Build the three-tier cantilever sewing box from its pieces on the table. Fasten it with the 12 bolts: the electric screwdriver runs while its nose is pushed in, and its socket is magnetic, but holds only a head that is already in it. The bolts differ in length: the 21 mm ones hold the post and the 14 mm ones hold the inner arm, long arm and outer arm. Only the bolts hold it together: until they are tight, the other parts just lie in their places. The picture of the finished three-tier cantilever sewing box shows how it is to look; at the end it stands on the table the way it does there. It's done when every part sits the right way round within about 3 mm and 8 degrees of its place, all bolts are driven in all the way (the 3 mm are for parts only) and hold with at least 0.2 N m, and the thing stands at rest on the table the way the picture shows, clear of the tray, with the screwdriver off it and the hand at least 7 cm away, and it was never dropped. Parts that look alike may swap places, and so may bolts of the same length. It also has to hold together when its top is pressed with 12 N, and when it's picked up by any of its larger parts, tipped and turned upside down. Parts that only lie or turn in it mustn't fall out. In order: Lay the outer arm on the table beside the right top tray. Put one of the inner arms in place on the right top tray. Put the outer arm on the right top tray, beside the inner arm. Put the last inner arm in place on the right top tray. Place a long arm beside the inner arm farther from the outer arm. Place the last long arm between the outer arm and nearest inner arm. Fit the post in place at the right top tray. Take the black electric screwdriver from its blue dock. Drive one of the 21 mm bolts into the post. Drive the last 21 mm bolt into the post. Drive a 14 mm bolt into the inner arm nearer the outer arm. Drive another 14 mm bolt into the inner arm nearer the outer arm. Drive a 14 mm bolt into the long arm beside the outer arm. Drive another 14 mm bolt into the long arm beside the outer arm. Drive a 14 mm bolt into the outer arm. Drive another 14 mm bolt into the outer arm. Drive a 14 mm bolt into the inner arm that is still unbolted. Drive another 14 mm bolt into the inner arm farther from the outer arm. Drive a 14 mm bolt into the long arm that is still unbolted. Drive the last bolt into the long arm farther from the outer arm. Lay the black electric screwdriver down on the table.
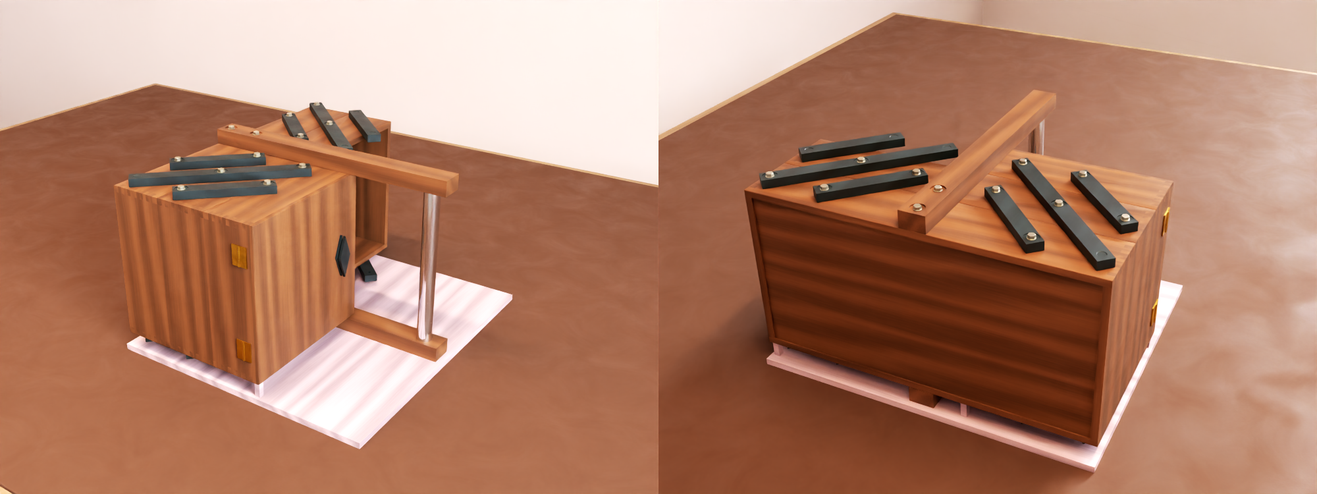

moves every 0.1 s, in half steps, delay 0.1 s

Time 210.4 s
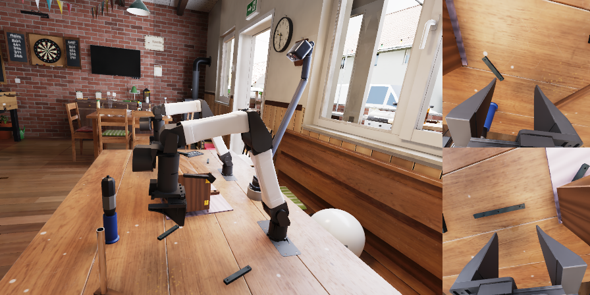C514 R436593548502600499528499404075 L476595406501600502527502404075

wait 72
E488500
E461500
E428500
E404500
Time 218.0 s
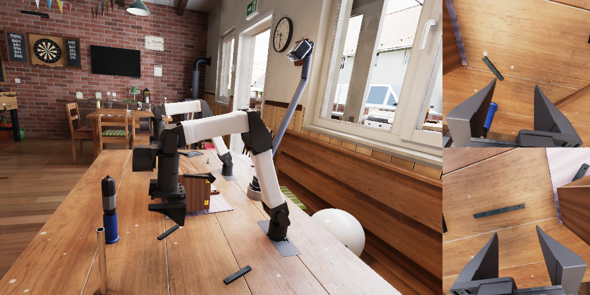C514 R436593548502600499528499404075 L476595406501600502527502404075

E399500
E418500
E450500
hold
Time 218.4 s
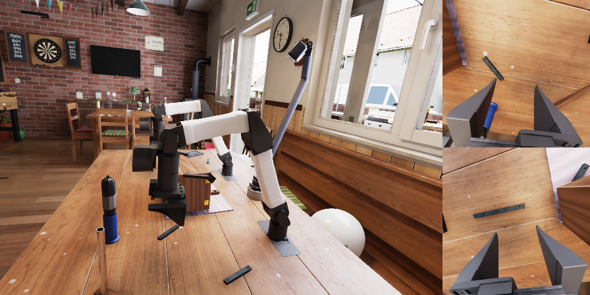C514 R436593548502600499528499404075 L476595406501600502527502404075

hold
hold
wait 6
E504500
E521500
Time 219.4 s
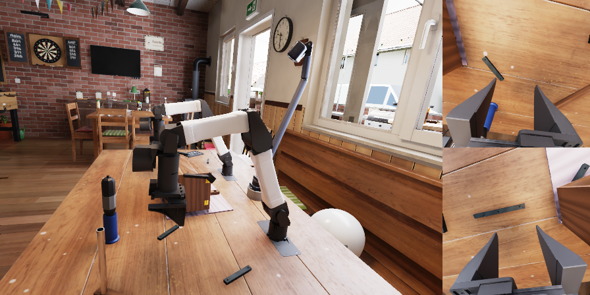C514 R436593548502600499528499404075 L476595406501600502527502404075

E550500
E582500
E613500
E636500
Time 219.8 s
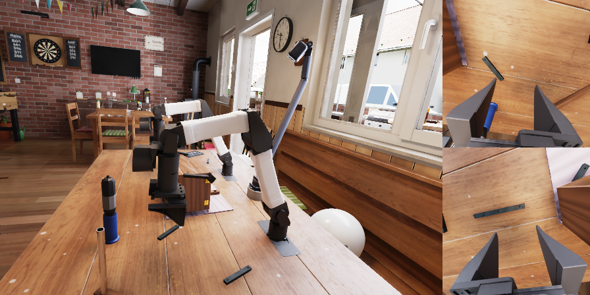C514 R436593548502600499528499404075 L476595406501600502527502404075

E650500
E653500
E646500
E627500
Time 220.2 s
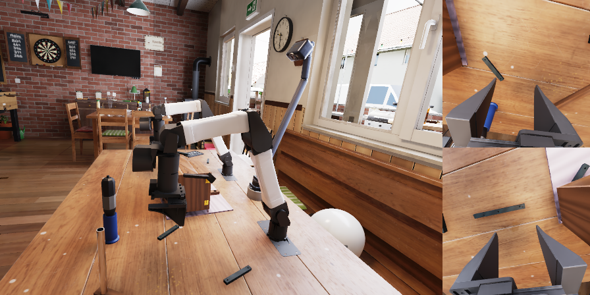C514 R436593548502600499528499404075 L476595406501600502527502404075

E600500
E565500
hold
hold
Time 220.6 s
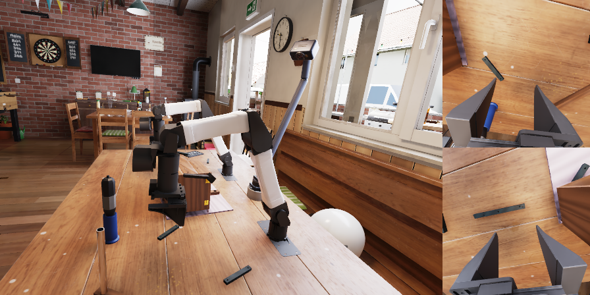C514 R436593548502600499528499404075 L476595406501600502527502404075

hold
hold
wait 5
E498500
E482500
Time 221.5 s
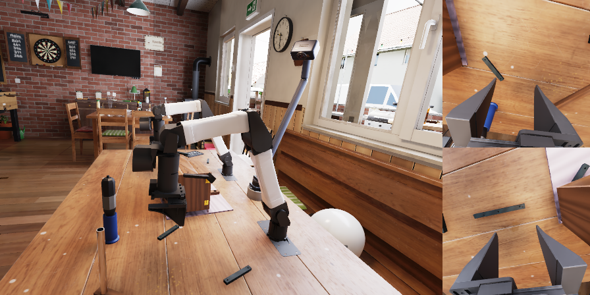C514 R436593548502600499528499404075 L476595406501600502527502404075

E453500
E419500
E391500
E378500
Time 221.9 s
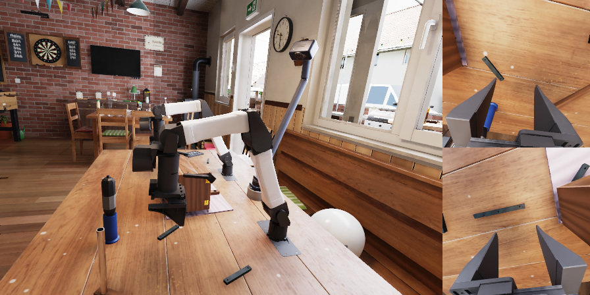C514 R436593548502600499528499404075 L476595406501600502527502404075

E381500
E402500
E436500
hold
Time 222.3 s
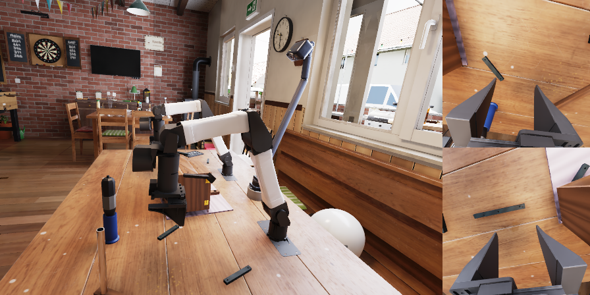C514 R436593548502600499528499404075 L476595406501600502527502404075

hold
hold
hold
hold
hold
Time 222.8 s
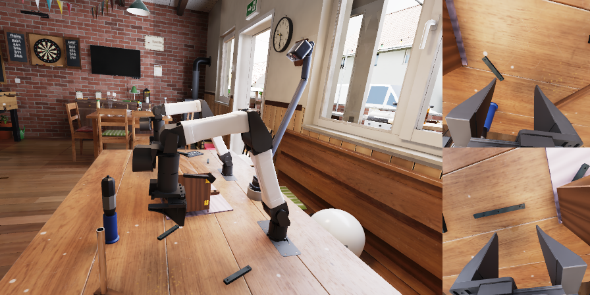C514 R436593548502600499528499404075 L476595406501600502527502404075

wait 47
R500500500
hold
hold
hold
hold
hold
hold
hold
hold
hold
hold
hold
hold
hold
R500500500500500500460 L500500500500500500461
R503500510498498500460 L492512501496490500500
R508502525494492499460 L481532504488474501500
R515506552492490497477 L465550511481456504500
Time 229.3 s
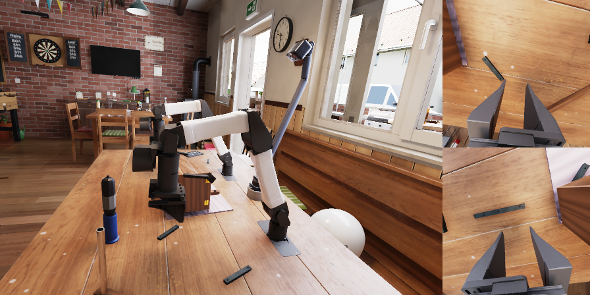C514 R436593548502600499529499404033 L475595406500600501529501404036

R526514585492490495500 L446568521475442512500
R531514612490492495500 L432580533472434517500
R536516624490494499500 L422586540474434523500
R539518629490494501500 L424586539477440526500
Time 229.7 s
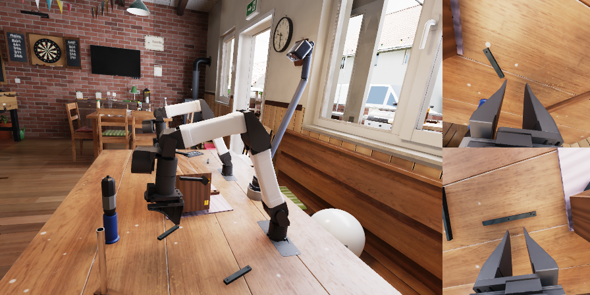C514 R441596562509600497528495404028 L470602410496600491549494413036

R544522627490494503500 L435580532481454524500
R546526625489494505500 L450574521488468521500
R546526623489494509500 L469568509491480513500
R546526621491496513500 L482560502495488508500
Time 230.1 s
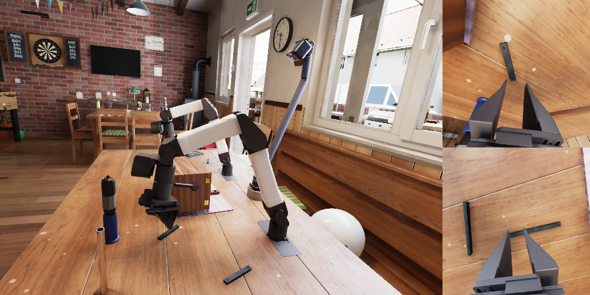C514 R449600580512599494525491404028 L463610415489598485563495422036

R548526619492496517500 L490554497496494502500
R551524618496496520500 L494544495
R553524616500496522500
R558522618506496523500
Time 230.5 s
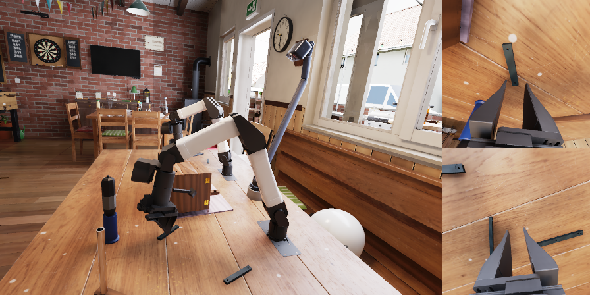C514 R458604598509599490521489403028 L462614415487598484564496423036

R564522625512496523500
R570520626516498522500
R570520624520498522500
R565516613520500520500
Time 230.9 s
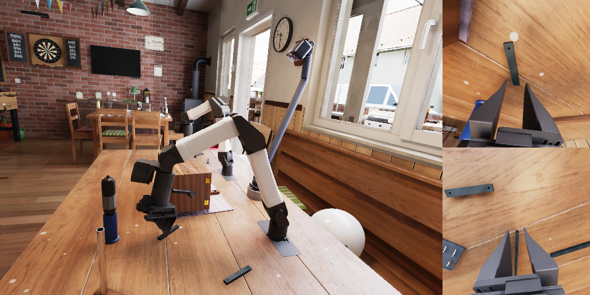C514 R469608614501600493517493402028 L461614415486598484564496424036

R559512596520500518500
R548508579519498514500
R538506562517498512500
R529502547515498510500
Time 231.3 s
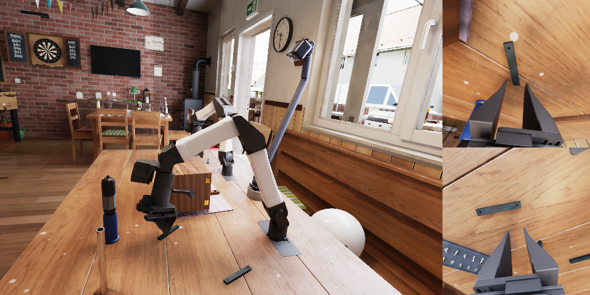C514 R478610626494600499513500401028 L461614415486598484564496424036

R523502534513498507500
R518500526 L506522499
hold
R507496513508498503500
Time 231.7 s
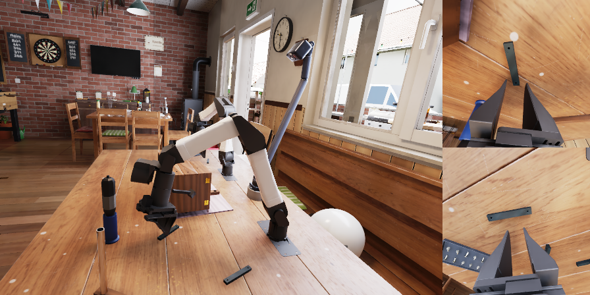C514 R481611629492600502513503401028 L461614415486598484564496423036

hold
hold
hold
hold
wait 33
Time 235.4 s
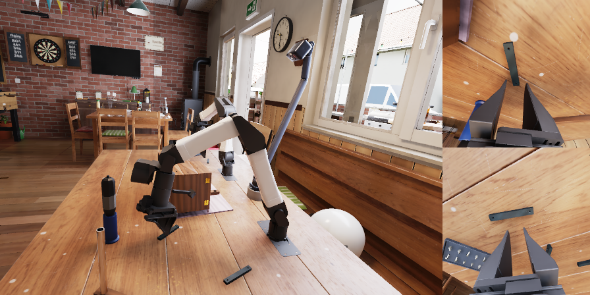C514 R481611629492600503513504401028 L461615415487598484564496423036

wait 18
L504524496
L504530496496502496500
L503538494496504498500
L505546490
L505550488
L505548486496502496500
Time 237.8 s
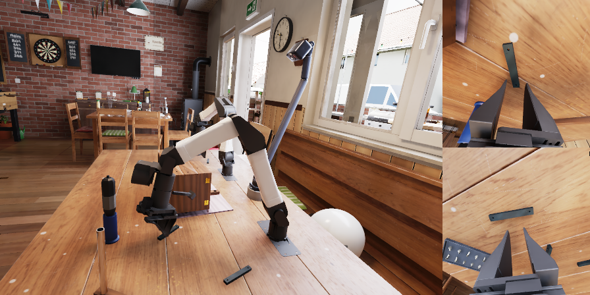C514 R481611629492600503513504401028 L461617415486598484564496423036

L503542488
hold
hold
L503526490496500498488
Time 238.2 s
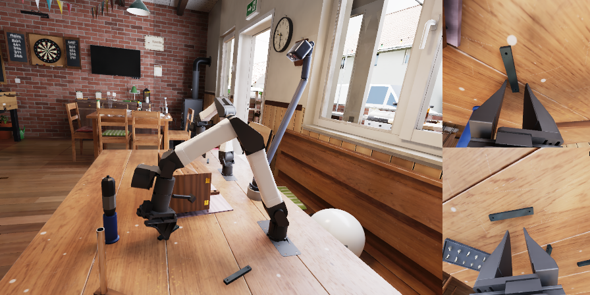C514 R481611629492600503513504401028 L461619415486598484564496423036

hold
hold
hold
L505526492496500496492
hold
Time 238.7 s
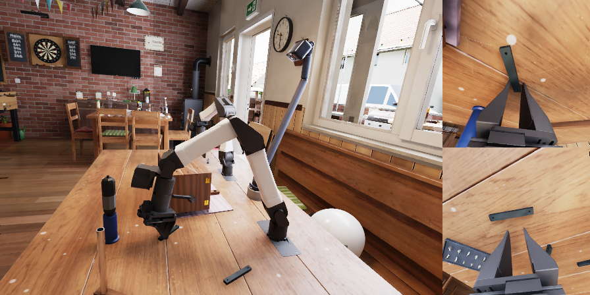C514 R481611629492600503513504401028 L461619414486598483564496423017

L505526492498500496484
hold
hold
hold
hold
hold
hold
hold
hold
hold
hold
hold
hold
hold
hold
hold
hold
hold
R503496506
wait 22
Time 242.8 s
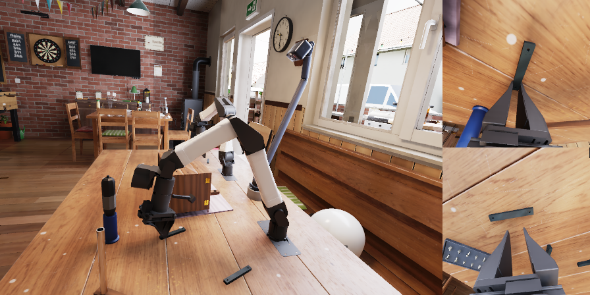C514 R481611629492600503513504401028 L461619414486598483564496423013

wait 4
R503496506506502501500 L505518492
R508494503508522501500 L505482492496502500500
R514492499512544503500 L507442493496502502500
R520488496518570506500 L511416495496504502500
R525486492523590510500 L522396500496508498500
R525484494527604515500 L549388513495516493500
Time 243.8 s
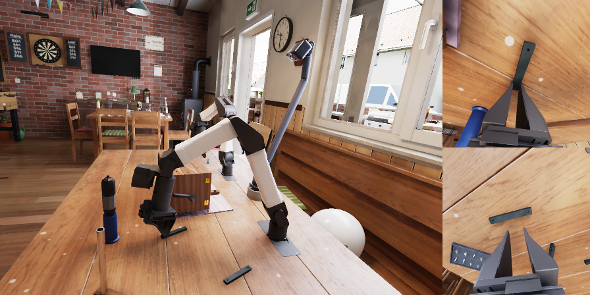C514 R482610628492599508494508400028 L462615414488598483563495423013

R522484498530610519500 L586394529495524485500
R518484500530614523500 L618404546494534477500
R516486502530614525500 L639412562497542474500
R514488501529614529500 L649420573501548474500
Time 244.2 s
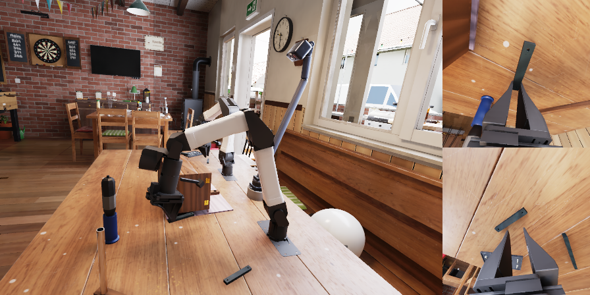C514 R485608627491597523452516414028 L471602420488598483554492416013

R512488503529612531500 L653424574503552474500
R512490505529612535500 L650426569504554478500
R511492507530610537500 L644430567506558482500
R511494511530606541500 L640436566505562486500
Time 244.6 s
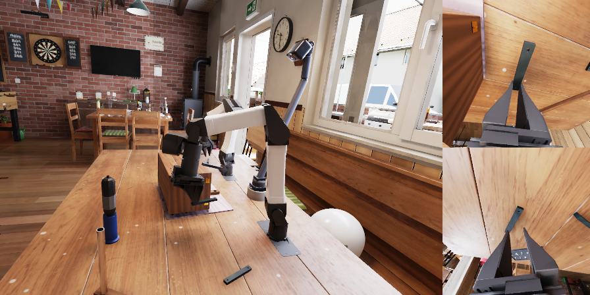C514 R487606626492592537417515446028 L488591430491599486533489406013

R509496513530598541500 L638444568507568489500
R508504517526582537500 L627456573509574493500
R504514519523564530500 L617468578511580495500
R505530515514544520500 L594488588512584501500
